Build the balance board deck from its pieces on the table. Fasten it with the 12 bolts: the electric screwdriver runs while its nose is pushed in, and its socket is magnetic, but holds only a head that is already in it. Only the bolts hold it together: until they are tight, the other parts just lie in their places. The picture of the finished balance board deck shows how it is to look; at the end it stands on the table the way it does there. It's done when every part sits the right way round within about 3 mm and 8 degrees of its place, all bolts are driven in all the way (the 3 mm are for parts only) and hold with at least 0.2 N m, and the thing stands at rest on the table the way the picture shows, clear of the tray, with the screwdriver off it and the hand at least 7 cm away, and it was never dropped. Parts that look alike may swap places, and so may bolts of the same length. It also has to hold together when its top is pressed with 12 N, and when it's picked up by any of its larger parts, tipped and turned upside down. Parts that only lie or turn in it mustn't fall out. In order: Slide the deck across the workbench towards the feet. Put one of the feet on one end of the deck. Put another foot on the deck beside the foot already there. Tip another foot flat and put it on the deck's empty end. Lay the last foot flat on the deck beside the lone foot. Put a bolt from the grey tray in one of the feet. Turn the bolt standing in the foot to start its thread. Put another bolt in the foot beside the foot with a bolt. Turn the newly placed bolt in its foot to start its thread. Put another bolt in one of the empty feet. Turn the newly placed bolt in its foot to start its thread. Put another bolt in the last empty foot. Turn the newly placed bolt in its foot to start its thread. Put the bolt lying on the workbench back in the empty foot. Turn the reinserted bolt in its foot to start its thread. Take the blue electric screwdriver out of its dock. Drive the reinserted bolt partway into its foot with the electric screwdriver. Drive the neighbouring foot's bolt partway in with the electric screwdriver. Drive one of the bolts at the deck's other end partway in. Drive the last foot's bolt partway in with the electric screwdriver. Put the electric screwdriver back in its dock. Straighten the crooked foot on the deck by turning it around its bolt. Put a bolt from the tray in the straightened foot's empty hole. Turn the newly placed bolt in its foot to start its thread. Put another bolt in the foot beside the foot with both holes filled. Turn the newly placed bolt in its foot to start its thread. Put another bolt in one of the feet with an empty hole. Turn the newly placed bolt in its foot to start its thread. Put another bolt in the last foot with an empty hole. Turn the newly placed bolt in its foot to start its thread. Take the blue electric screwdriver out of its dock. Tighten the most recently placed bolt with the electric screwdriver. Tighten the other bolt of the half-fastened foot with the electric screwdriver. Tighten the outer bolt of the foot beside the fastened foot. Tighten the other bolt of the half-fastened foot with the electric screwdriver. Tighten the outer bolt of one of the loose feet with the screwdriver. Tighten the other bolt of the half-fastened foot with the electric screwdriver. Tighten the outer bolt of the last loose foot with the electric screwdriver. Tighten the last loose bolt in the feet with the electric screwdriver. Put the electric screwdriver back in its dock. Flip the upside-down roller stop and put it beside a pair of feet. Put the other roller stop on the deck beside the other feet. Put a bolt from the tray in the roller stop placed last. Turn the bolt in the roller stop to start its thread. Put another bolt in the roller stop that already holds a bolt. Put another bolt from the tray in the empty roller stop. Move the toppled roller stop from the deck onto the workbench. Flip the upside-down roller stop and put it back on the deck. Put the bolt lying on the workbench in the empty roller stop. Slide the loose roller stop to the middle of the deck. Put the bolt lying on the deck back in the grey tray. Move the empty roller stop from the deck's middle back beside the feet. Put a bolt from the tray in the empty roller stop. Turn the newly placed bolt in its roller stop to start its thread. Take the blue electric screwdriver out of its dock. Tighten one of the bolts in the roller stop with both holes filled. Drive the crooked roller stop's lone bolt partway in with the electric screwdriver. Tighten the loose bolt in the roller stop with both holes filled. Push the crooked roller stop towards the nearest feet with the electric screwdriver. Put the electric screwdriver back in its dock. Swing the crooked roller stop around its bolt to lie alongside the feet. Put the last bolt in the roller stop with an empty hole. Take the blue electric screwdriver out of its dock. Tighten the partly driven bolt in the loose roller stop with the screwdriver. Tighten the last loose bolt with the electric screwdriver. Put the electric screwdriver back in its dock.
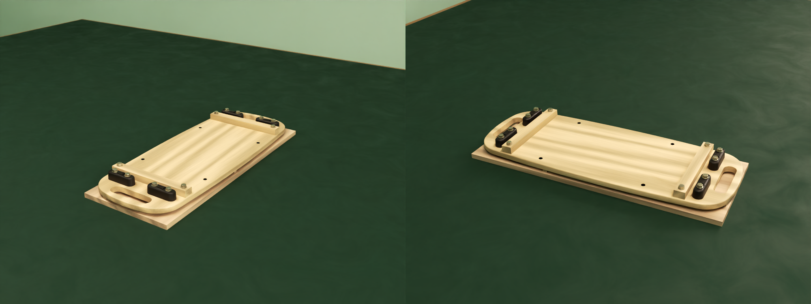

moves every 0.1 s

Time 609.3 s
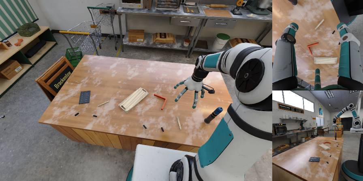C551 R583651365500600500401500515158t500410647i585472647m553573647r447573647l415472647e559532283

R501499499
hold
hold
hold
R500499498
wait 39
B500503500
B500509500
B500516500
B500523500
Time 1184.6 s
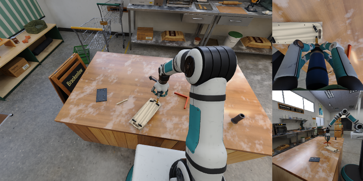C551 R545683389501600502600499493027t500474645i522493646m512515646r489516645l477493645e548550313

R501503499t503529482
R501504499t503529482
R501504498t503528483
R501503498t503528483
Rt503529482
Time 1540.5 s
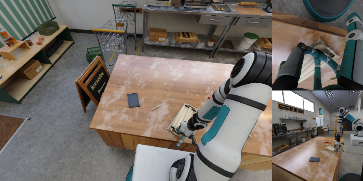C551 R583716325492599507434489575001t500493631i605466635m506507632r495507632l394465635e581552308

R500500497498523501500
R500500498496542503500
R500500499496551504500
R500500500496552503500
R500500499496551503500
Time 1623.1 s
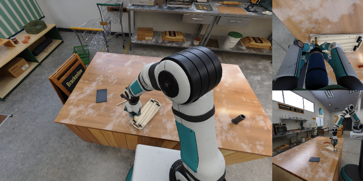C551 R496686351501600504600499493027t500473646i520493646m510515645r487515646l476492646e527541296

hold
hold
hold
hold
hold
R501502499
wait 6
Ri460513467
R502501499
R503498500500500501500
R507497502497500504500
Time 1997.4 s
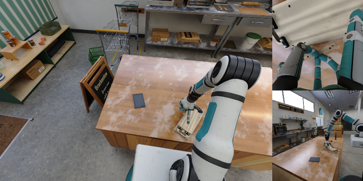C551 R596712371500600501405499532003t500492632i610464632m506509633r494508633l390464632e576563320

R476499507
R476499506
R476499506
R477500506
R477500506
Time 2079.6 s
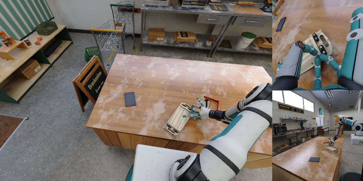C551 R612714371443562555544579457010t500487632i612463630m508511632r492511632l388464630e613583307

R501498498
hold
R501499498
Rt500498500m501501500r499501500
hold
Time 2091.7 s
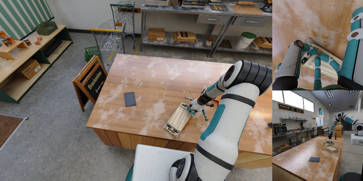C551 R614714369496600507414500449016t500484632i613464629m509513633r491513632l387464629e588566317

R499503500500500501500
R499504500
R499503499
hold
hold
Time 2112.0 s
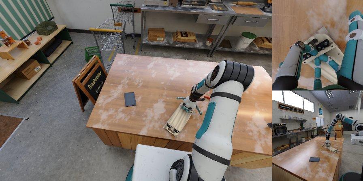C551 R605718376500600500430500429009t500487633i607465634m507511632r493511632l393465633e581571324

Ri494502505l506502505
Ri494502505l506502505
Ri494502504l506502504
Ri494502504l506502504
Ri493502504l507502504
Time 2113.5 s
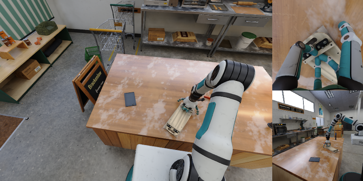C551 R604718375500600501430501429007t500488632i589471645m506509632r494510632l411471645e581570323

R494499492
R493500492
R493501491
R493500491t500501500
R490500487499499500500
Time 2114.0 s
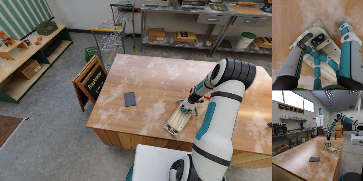C551 R601718371500600500430500429001t500492629i589471645m506507631r494507630l411471645e580568323

R503499503500500500500
hold
Rt500501500
Rt500500501
hold
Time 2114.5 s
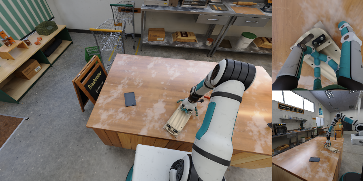C551 R602718373500600500430500429001t500493629i589471645m506507631r494507630l411471645e580569323

Rm498499499r502499500
hold
R501499501t500496504i520494488m500501502r500501502l481493488
R500499500i519494488
R497499496t500495505i517495489l483494489
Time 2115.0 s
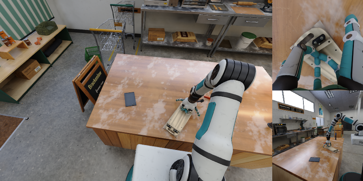C551 R602718373500600500430501429002t500492631i605466636m506508633r494508632l396466636e580569323

R493498491500499500500i511497491l491497494
R489498486500498500500l494498496
R486498482500497500500l496499496
R484496481500496500500t500501499
R485497483l498500498
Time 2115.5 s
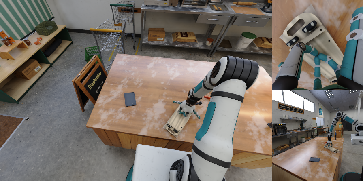C551 R595717365501600501433501425004t500489634i613464629m506508633r494508632l391464632e577564321

R488498485500498500500
R490499485
R490500487
R492503490
R496505494
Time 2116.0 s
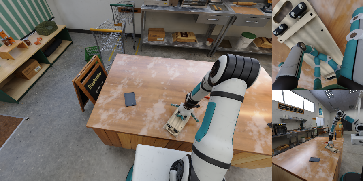C551 R590717359501600501434501425004t500490633i613464629m506508633r494508632l390465632e575561320

R499505497
hold
hold
R500499499
hold
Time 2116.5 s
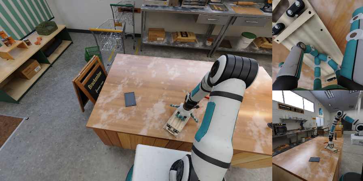C551 R590719359501600500434501425004t500490633i613464629m506508633r494508632l390465632e575562320

hold
Rt500497499m502503499r498503500
Rt500493499m504506499r496506500
Rt500491500m506508500r494508500
hold
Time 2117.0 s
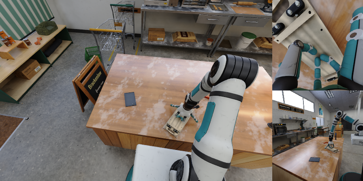C551 R590719359501600500434501425018t500482632i613464629m510514632r490514632l390465632e575562320

hold
Rt500499500m500501500r500501500
R500493499t500497500m501502500r499502501
R500485499r499502500
R500479500500501500500t500498500
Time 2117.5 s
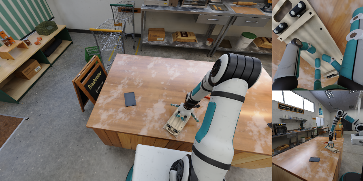C551 R590715359501600500434501425026t500478633i613464629m512517633r488517633l390465632e575560319

R501478501500503500500m501501500r499501500
R506483506500511501500
R514489513500521501500
R519493518500527500500
R520495520500530500500
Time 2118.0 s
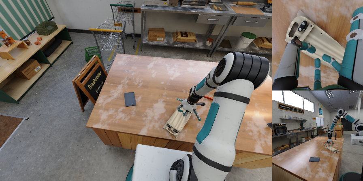C551 R596708365500600500413500450028t500478633i613464629m513518633r487518632l390465632e575557316

R520495521500531500500l496498496
R520495522500530500500
R519494520500528500500l497499497
R517494517500525500500l499500499
R513495513500519499500
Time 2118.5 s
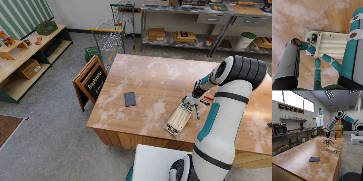C551 R606705376500600500400500500028t500478633i613464629m513518633r487518632l388464630e579562318

R508497508500512499500
R504498504501507500500
Rl498499498
R500499499
hold
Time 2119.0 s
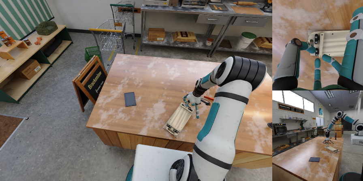C551 R607705378500600500400500509028t500478633i613464629m513518633r487518632l387463629e580563319

Rl499500499
hold
hold
hold
hold
hold
Rl498499498
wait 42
R499502498500489500500
R497506497500471500500
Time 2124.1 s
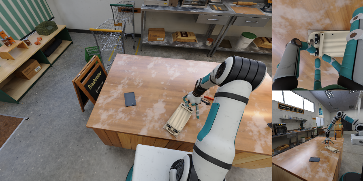C551 R607705378500600500400500503028t500478633i613464629m513518633r487518632l387463629e580563319

R496509497500460500500
R496510496500458500500
R496510495500460500500
R496511496500463500500
R497513497501473500500
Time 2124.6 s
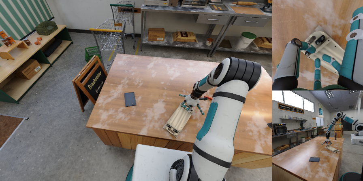C551 R605711376500600500424500435028t500478633i613464629m513518633r487518632l387463629e580566321

R499515498501488500500
R500515499
R501513499
R500508498
R500502499
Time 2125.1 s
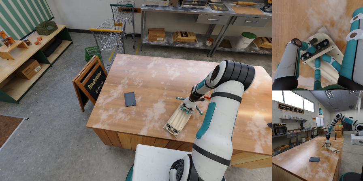C551 R605718375500600501432500427028t500478633i613464629m513518633r487518632l387463629e581571323

Rt500504500m498497500r502497500
Rt500505500m497496500r503496500
Rt500505500m497496500
Rt500505500m497496500r503496500
Rt500505500m497496500r503496500
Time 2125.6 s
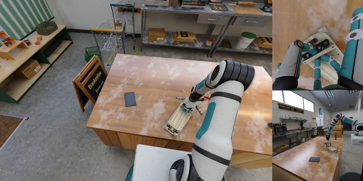C551 R605718376500600501432501427017t500483633i613464629m510514633r490514633l387463629e581571324

Rt500505500m497496500r503496500
Rt500505500m497496500r503496500
Rt500502498i499500501m499498498r501498498l501500501
Rt500503497i495501504m498497497r502497497l503501503
Rt500503497i494502505l507502506
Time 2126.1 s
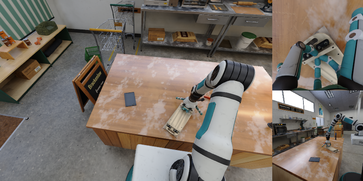C551 R605718376500600501431501427007t500489631i610464631m507510632r493510632l388463630e581571324

Rt500503498i494502505m498497498r502497498l508503507
Ri494502505l507502506
Ri494502505l506502505
Ri494502505l506502505
Rt500503499i494502504
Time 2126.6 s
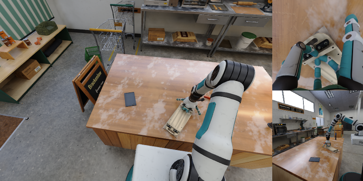C551 R605718376500600501431501427005t500490631i602467638m506509631r494509631l398467639e581571324

Ri494502504
Ri495502503
Ri494502503r501498499
Rt500503498m499498499
Ri495501503
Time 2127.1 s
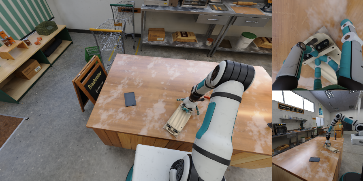C551 R605718376500600501431501427004t500491631i594470643m506509631r494509631l400467640e581571324

Ri495501502
Rm499497499r501497499
Rt500502498i499501501m500498499r501498499
Rt500501500i502500499m500499500r500499500
Rt500499500i503499499m500501500r500501500
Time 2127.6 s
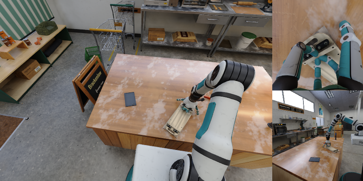C551 R605718376500600501431501427004t500490632i591471644m506509632r494509632l400467640e581571324

Rr499501500
Rt500499499m501501499
Rt500499499m501501499r499501499
Rt500497500m503503500r498503500
Rt500493500i507498496m504505500r496505500l496499497
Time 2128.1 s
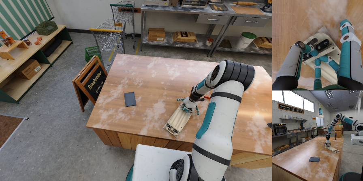C551 R605718376500600501431501427010t500487631i593470644m507511631r492511632l400467640e581571324

Rt500494501i512496492m503504501r497504501l493498495
Ri513496491
Ri512496491m501501501l494498495
Ri510497492
R500498499t500501501i507498494m500499501r500499501l493498493
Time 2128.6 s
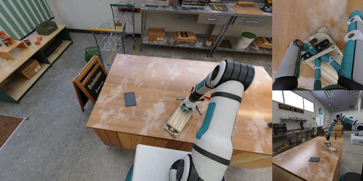C551 R605718376500600501431501427019t500482632i610464632m510514632r490514632l394465635e581571324

Rt500504500m498496500r502496500
Rt500505500r503496500
Rt500505500m497496500r503496500
hold
Rt500501498i499500501m499498498r501498498l496499496
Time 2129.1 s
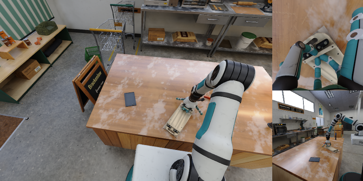C551 R605718376500600501431501427010t500487633i612464629m508511633r493511634l392465633e581570324

Rt500505496i494502505m497496496r503495496l499500499
Rt500505497m497496497l503501502
Ri494502505l505501504
Ri494502505l504501503
Ri494502505l502501502
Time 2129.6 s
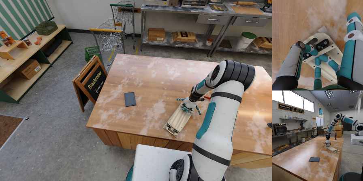C551 R605718376500600501431501427009t500488633i606466635m506511632r494511633l398467639e581570324

Ri494502504l501500501
Ri494502504
Ri494502504l501500500
Ri493502504
Ri493502504
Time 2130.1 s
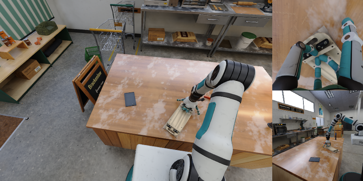C551 R605718376500600501431501427007t500488633i595469642m506510632r494510632l404469642e581570324

Rm499496498
Ri496501502
Ri497501501
hold
Ri498501501
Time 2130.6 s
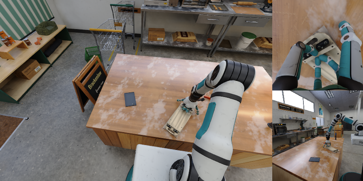C551 R605718376500600501431501427007t500488632i590471645m506510632r494510632l405469643e581570324

R500497499
R500494498
R499492498t500504497
R499492498
R499494498
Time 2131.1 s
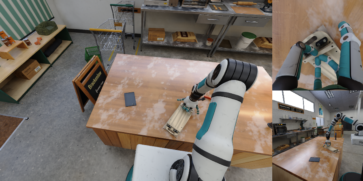C551 R604715375500600501431501427007t500488633i589471645m506510632r494510632l405469643e581568322

hold
hold
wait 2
R499500498
R492500491500499500500
R485500483r501496498
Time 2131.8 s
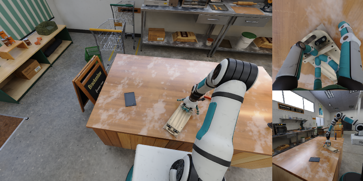C551 R603715373500600501432500427007t500488633i589471645m506510632r494510632l405469643e580567322

R481499478500498500500
R481500477
R480499477500499500500
R480499478499499500500
R484501482
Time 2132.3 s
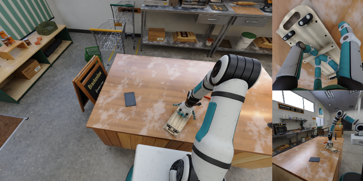C551 R593715363500600501433501425007t500488633i589471645m506510632r494510633l405469643e576561319

R489504487500499500500
R495506492
R499507496t500505496
R501505499
hold
